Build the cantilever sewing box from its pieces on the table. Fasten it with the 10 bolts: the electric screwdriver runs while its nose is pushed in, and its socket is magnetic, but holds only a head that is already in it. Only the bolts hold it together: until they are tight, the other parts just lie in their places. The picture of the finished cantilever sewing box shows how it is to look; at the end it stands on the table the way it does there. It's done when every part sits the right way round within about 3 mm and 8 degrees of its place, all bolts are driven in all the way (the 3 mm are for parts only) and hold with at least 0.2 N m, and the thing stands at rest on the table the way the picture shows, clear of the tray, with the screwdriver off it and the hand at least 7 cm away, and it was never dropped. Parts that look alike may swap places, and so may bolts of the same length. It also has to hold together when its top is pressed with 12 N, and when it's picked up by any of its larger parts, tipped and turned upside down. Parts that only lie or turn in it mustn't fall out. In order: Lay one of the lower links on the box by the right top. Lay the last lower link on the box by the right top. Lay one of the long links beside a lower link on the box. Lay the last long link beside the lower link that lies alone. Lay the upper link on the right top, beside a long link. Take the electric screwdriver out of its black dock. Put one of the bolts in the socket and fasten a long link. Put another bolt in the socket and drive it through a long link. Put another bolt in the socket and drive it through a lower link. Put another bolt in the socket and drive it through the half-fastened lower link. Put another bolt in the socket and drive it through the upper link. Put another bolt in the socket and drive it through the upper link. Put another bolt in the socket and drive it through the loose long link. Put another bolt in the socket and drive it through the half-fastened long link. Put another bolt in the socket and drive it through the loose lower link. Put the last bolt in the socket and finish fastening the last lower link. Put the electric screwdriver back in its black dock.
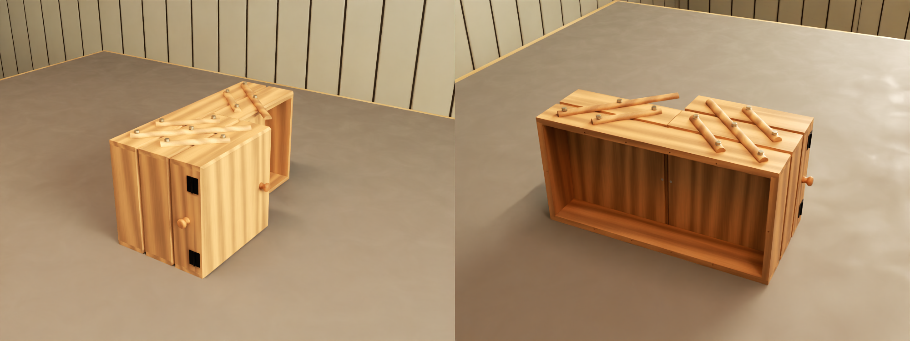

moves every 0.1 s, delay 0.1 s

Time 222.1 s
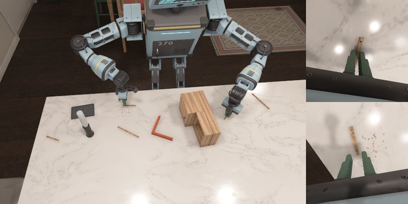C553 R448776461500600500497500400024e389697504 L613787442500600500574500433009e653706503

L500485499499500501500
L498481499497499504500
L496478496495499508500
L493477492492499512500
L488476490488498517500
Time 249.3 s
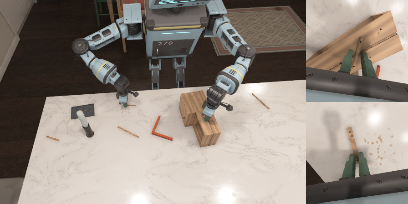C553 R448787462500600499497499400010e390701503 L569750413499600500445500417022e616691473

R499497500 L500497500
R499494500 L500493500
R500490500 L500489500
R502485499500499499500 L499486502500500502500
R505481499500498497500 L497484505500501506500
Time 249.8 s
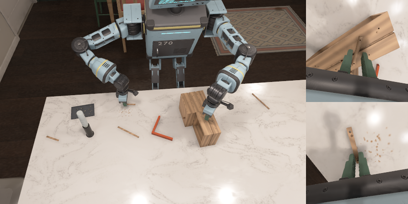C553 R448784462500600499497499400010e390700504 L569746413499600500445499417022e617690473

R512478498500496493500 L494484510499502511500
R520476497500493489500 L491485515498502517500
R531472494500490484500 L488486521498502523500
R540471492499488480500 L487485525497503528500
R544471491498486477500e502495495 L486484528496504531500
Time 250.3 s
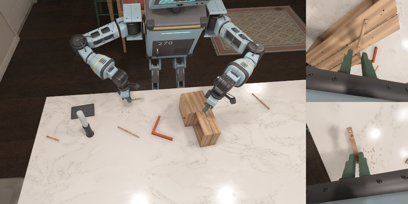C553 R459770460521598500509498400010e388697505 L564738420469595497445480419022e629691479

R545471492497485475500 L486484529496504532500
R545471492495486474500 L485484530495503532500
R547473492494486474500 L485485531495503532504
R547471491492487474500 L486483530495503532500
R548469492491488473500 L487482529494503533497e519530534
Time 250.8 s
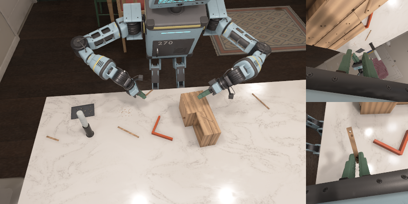C553 R484754455562578504531480407010e390697502 L556728437422562493463444426026e648704496

R546469492491490474500 L489482527494502532500
R544470491490491474500 L490482526494502530500
R543470490488492473500e514521486 L489484522495501527500
R544468491488493473500 L486487518496501522500
R542468492488494474500 L486491512497500516500
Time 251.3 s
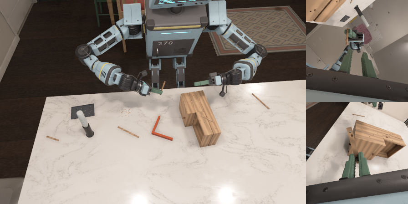C553 R509738451591541506529447420010e396706494 L550719450401513491496425434023e654721513

R540470493487496475500 L487494506498500510500
R537474494489498479500 L489498503499500505500
R534479496491499483500 L492499501
R530485498494499488500 L495500500
R523491499497499493500
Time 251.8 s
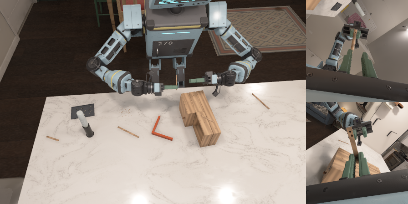C553 R529723448600505507508425434010e410723488 L545717453400500491506423436023e650729514

R515495499498500497500
R508498499
R503499500500500499500
hold
hold
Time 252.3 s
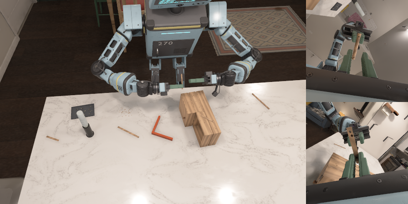C553 R535721447600500508505423436010e416727485 L544717452400500491506423436023e650730514

hold
hold
hold
hold
hold
hold
hold
hold
hold
hold
hold
R501500500
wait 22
L499501500
L497501499
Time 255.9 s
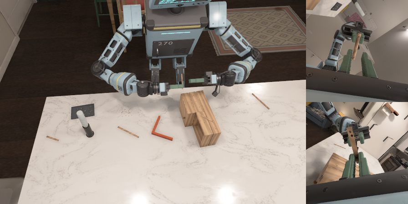C553 R535721447600500508505423436010e416728485 L544717452400500491506423436023e650730514

L493501500
L488500501500501500500
L486500501
L486501500
L488500500
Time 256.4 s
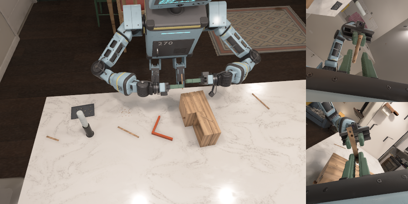C553 R535721447600500508505423436010e416728485 L539717452400500492506423436023e648730511

L490500500500501500495e495498493
L492500499
L494501499500500500494
L496501500
L498500500
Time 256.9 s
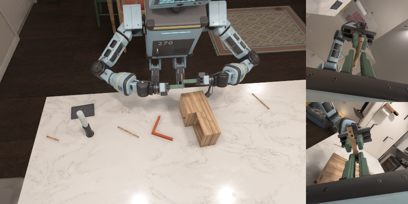C553 R535721447600500508505423436010e416728485 L534718452400500493505424436017e645730508

L499500499
hold
hold
L500500500500500500491
hold
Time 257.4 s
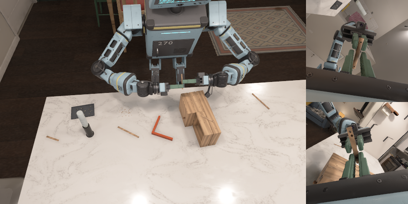C553 R535721447600500508505423436010e416728485 L534718452400500493505423436015e645731508

hold
hold
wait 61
R500500500500500500512
L500501500
R499500500
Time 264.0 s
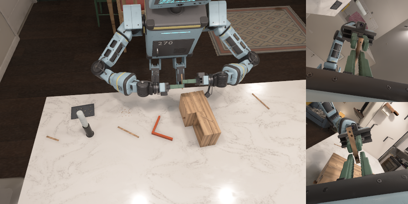C553 R535721447600500508505423436022e416727485 L534718452400500493505423436009e645731508

R497500501 L501500499
R495500501 L504500499
R492500500 L507500500501500499500
R488501499501500501500 L509500500504500497500
R483505496503500503500e487489504 L511502498508499494500
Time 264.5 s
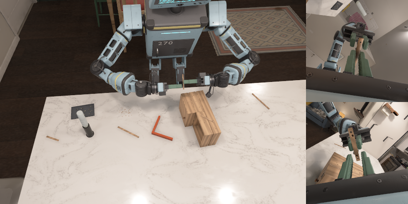C553 R533721447600500508505423436022e415727486 L536718452400501493504424435009e646730508

R478509492505501507500 L512506496513498490500
R473514489509502512500 L512509495519497486500
R470519487514502517500 L512510494523495482500
R466524483517504522500 L511510493525493479500
R463528479519506526504 L512511492527491478500
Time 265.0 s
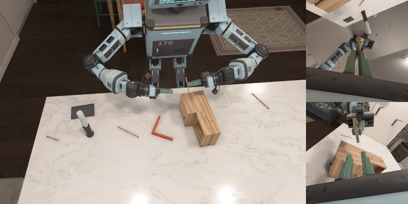C553 R519728442598520507518438424022e407717488 L542722449404528491493449414009e652715506

R460532478520509527500 L513512492527488477500
R460533480519511527497 L514512492526485477500
R460533482518513528500 L515511492524483477500e492462484
R460532482517514528500 L514510492523482478500
R459531481516516527500 L514509492521480477500
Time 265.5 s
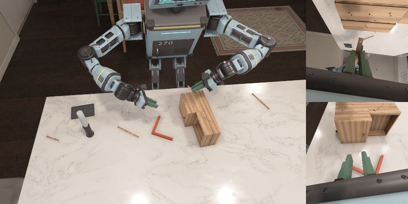C553 R497746431577563504521480404023e403702485 L549728445427568493507497400009e651694497

R459531480514518527500 L515510492519478477500
R459530479512520527500e511483488 L515509492516476477500
R459529479510521527500 L515508492515475477500
R458528481508522527500 L515508491512474477500
R457529483506522526500 L514510492510474477500
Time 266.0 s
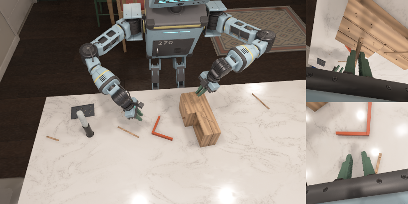C553 R474762420538592501487507401023e408693480 L558733441464593496552516416009e642679488

R461525483503520523500 L512509493507477479500
R467523485502517520504 L510509495505481482500
R476519488501513515500 L508508497503485487500
R485514492500509510500 L506507498502490492500
R493510497500505506497 L504506499501495496500e493496497
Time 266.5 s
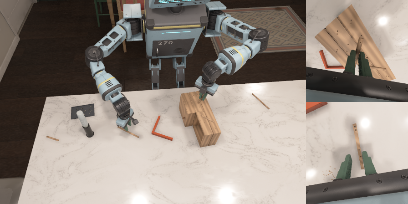C553 R456774412504600500454502411027e415692474 L563738438497600499581502442009e629672481

R499506499 L501504500500499498500
hold
L499501500
hold
hold
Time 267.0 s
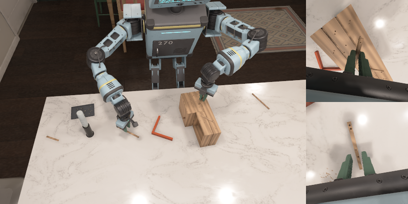C553 R455776411500600500452500412024e417693472 L564739438500600500583500444009e627671480

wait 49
R500502500 L501501500
R500505500 L501504500
R500510500e503501498 L500509501
R500514500500500500503 L500512501
R501515500 L500513501
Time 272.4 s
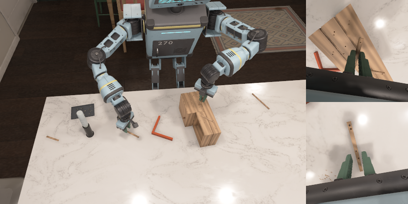C553 R455779411500600500452500412025e418694472 L564742438500600500583500444009e627672480

R500515501500501500492 L500512500
R501513501 L500511500
R501510501499500500492 L500508500
R500506500 L500506500
R499504500 L500505500
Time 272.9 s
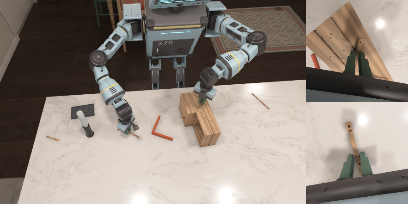C553 R456786412500600499451499413017e419697471 L564748438500600500583500444009e627675479

L500505500
R500501500500500500492 L500504500
L500503500
L500503500
L500503500
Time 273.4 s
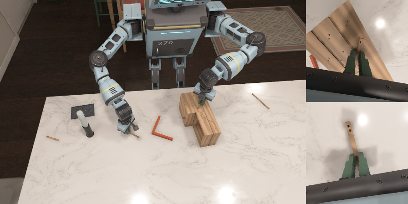C553 R455787412500600499451499413010e419698471 L564750438500600500583500444009e627676479

R500500500500500500497
hold
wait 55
R500500500 L500502500
L501501500500500500513
hold
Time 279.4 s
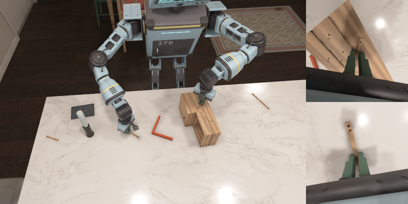C553 R455787412500600499451499413010e419698471 L564750438500600500583500444010e627676479

R500499500
hold
hold
R500499500 L500498499
R499497500 L500496499
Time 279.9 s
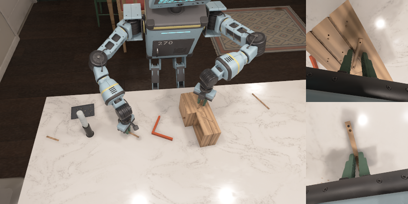C553 R455787412500600499451499413010e419698471 L564750438500600500583500444022e627676479

R499494500 L500493500
R500490500 L499489500
R503485501500499499500 L499486500500502502500
R506481503500497497500 L498484502499505504500
R512478507500494493500 L497485504498509508500
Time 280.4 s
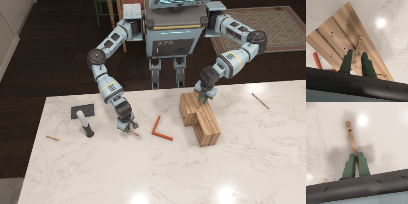C553 R456781412501600499452500412010e418695472 L564744438498600499581502442022e628674480

R519475509499490489500 L495485505497514513500
R526475511499485484500 L494487506495519517500
R534473513498481479500 L492489506493524520500
R539473517496479477500 L491490507491525522500e528516519
R542473520494479475500e486504512 L491489508488525523500
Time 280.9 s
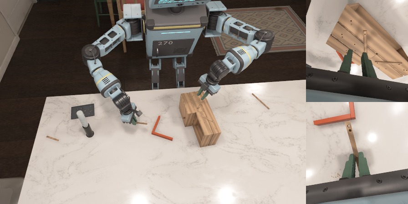C553 R470767418529596500478507403010e411693477 L560737441468595496555515418022e639678487

R542472521492479474500 L491488509485524523500
R542469520490480474500 L490487508484523523500
R541471520489481474500 L491490508482522522500
R540469519487483474500 L492488507479520522504
R541469520485484473500 L493487507478518523500
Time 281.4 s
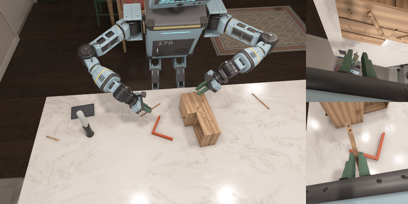C553 R492751429569572503516489402010e404697483 L555730445430571492510499401022e652689498

R541469520483486473500 L493487508477516522500
R542468519482488473500 L493487509475514522497
R543467518481489473500e506525502 L494486509473513522500
R541468517482492474500 L494486508473510522500
R538469517482494475500 L493486508473508521500
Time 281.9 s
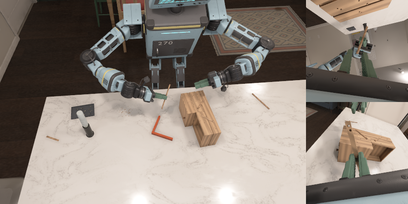C553 R515734440594533506523448418010e404709486 L552722450406532490493453412023e658706509

R535473515483495478500 L491488507476505519500
R533477512486497482500 L489490506481503515500
R528484509491499487500 L487493504487502511500
R521492506495499492500 L487496503492501507500
R514497504 L489498502496501503500
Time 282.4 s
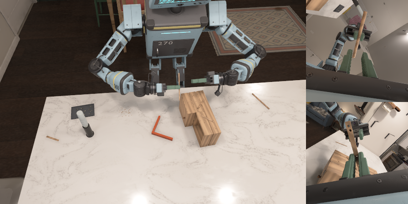C553 R532721446600502508507424435010e413724486 L547717452400501491505425434023e654723514

R508499502499500498500 L492500500
R504500501 L495500499
L498500500500500500500
hold
hold
hold
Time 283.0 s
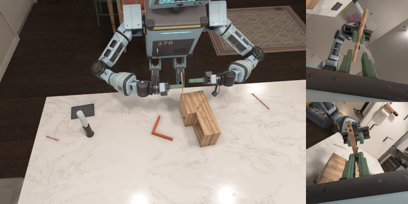C553 R535721447600500508505423436010e416727485 L544717453400500491506424436023e652726513

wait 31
L499500500
L497500500500501499500
L493500500500502498500
L489500500500503498500e496493489
L487500499500503497500
L487500498500502497503
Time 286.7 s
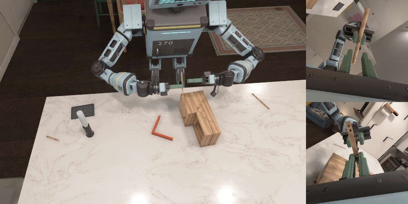C553 R535721447600500508505423436010e416727485 L541717453400502494502424436023e650724510

L488501499
L490500500500501500495
L492500500
L494501500
L496501500
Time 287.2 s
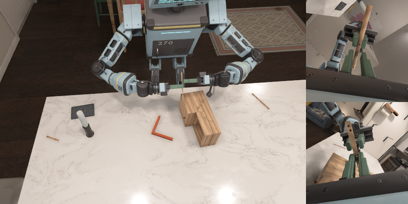C553 R535721447600500508505423436010e416727485 L535717452400504497499424436018e647723505

hold
L499500500
L499500500500500500490
hold
hold
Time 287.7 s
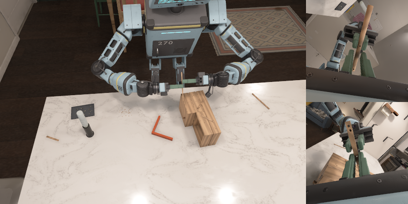C553 R535721447600500508505423436010e416727485 L534717452400504497499424436011e646724504

hold
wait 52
R500500500500500500512
hold
R499500500
R498500500 L502500499
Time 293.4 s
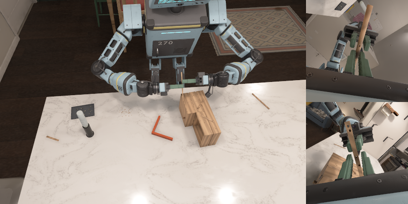C553 R535721447600500508505423436022e416727485 L534717452400504497499424436009e646724504

R497500499 L503500499
R495500499 L505500499501500500500
R492500500 L507500499502500499500
R487499500 L510501496507499497500
R481499498e488495507 L512502493512498495500
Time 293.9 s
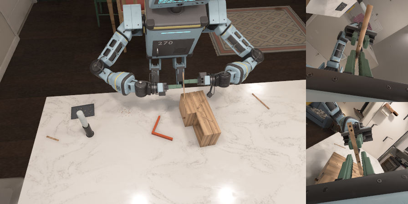C553 R532721447600500508505423436022e415727486 L536717452400506497498425433009e647723505

R475500497 L512504489519497492500
R470500497 L511506486526496489500
R465500497 L510507483531494487500
R460500496 L510508482534491486500
R457501497 L510509482534489485500
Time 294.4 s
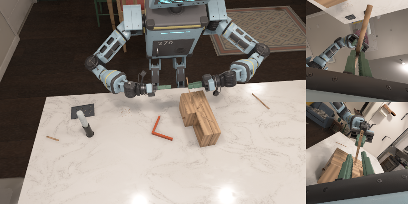C553 R516721445600500508505423436022e406725493 L543720444403525496494463407009e651711502

R455502497e479488519 L511509482534487485500e496463485
R454502497 L511508482534485485500
R455502497 L511508482533483485500
R461502497 L511508482531481485500
R469500497 L510507482530479484500
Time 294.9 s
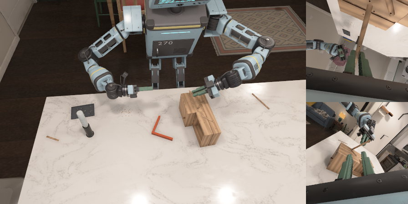C553 R492722444600500508505423436022e396719503 L548725435415553496519524405009e648693494

R479499498 L510507481529477484500
R487499499 L511507481527476485500
R493500500 L512507481525474485500
L512507482524472485500e478471488
L512507483522471485500
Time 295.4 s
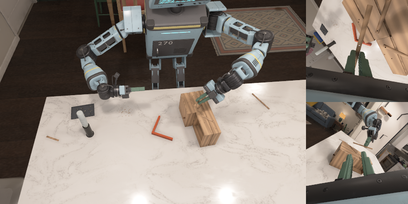C553 R483721443600500508505423436022e393717507 L554729424436576497566553447009e639678486

L512507483520470484500
L512507482519469484500
L511507482517468485500
L511507481515466485500
L512506481512465484500
